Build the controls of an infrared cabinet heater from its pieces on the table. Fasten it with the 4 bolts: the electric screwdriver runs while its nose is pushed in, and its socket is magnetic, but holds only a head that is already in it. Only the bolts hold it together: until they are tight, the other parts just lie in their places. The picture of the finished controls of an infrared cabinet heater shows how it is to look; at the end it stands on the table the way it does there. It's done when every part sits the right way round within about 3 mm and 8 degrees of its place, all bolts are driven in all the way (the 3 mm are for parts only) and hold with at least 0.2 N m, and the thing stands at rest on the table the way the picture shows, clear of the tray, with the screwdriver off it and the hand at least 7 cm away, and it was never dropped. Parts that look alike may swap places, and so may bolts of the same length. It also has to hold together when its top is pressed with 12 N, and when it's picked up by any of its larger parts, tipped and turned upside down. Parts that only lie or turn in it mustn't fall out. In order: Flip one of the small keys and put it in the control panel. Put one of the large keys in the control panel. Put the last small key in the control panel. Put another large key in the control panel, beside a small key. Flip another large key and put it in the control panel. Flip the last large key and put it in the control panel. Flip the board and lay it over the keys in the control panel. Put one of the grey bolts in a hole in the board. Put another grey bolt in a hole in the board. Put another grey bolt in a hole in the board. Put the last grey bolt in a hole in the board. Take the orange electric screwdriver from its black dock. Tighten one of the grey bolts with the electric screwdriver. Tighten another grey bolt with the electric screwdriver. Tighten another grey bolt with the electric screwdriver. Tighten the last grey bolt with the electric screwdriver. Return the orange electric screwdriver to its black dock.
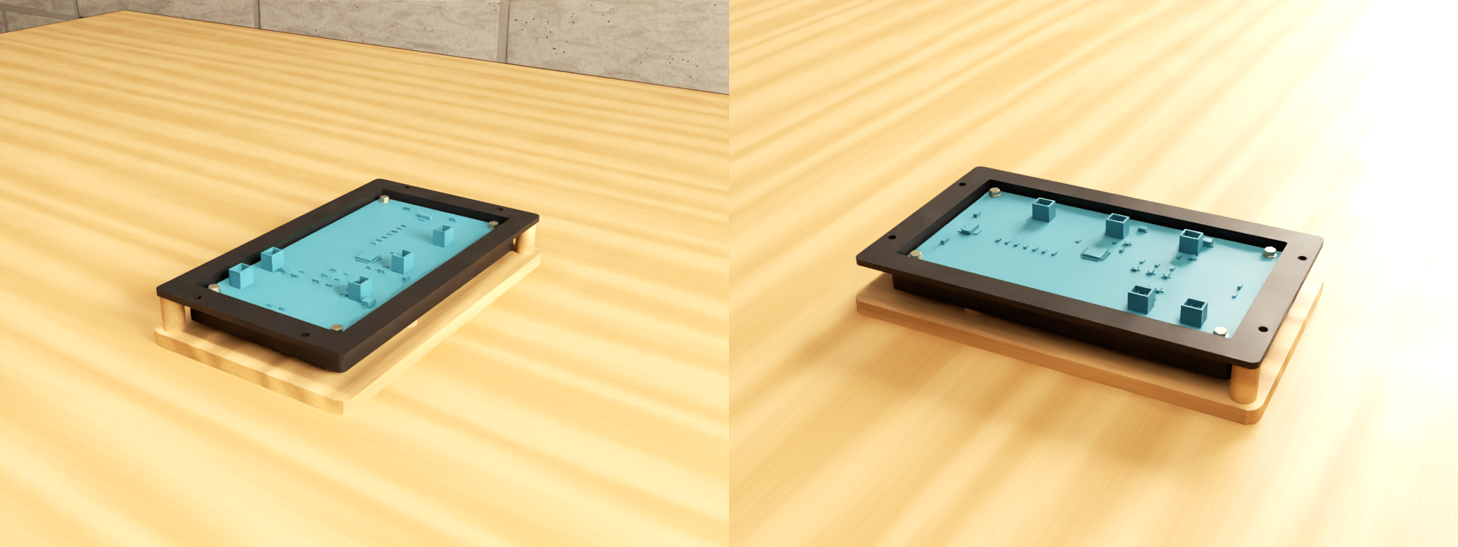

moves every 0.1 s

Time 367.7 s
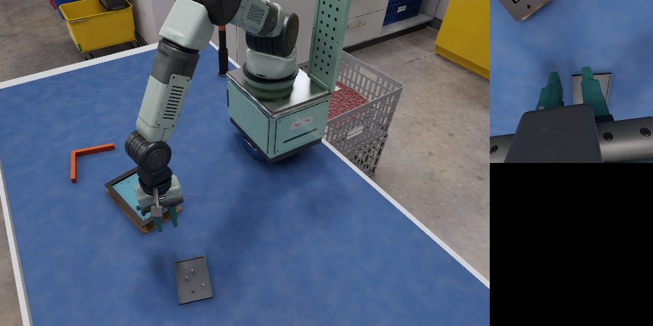C544 R453691393503600495594499535026e484567433

R523510451498511500500
R523513450498511500500e518525478
R522516454498511500500
R520518457498510500500
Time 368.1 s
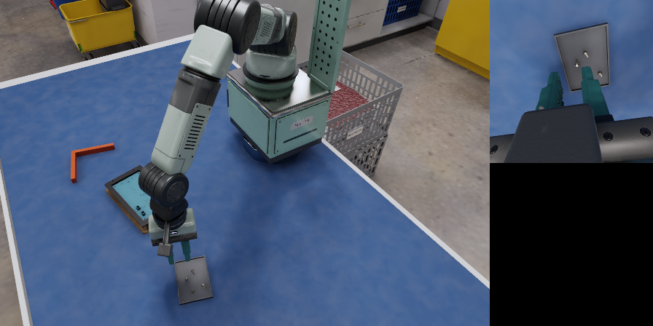C544 R462696373502600493598500520026e493578424

R518517463498508500500
R512515472498506500500
R509514480498505500500
R504513490
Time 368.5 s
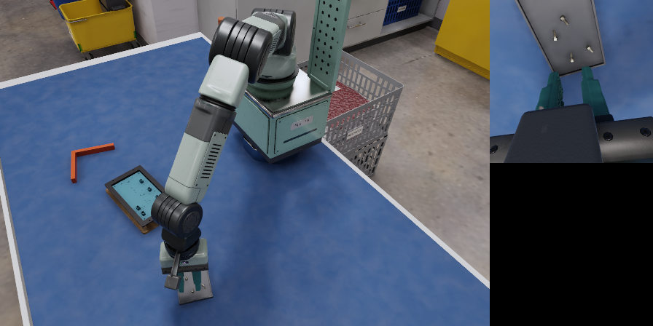C544 R468702361501600491599500510026e498588418

R501510496
R500506499
R500502500
hold
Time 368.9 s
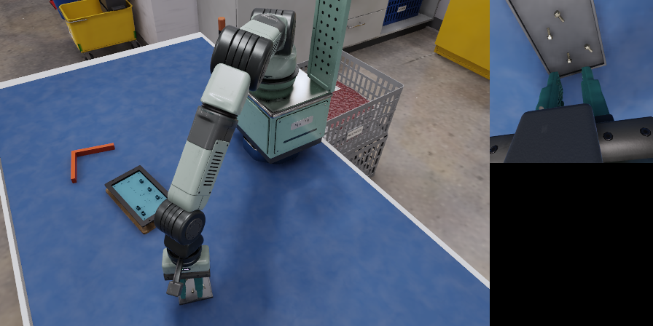C544 R469706360501599490600500509026e498591417

hold
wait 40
R500500500500500500492
R500502500
R500504500500501500491
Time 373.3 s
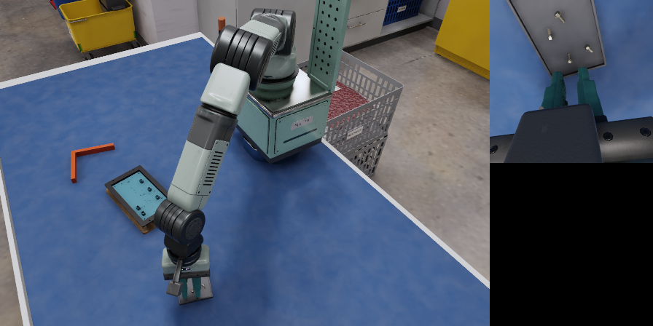C544 R469706360501599490600500509018e498591417

R500506500
R500506500500501500500
R500506500
R500506500500501500500
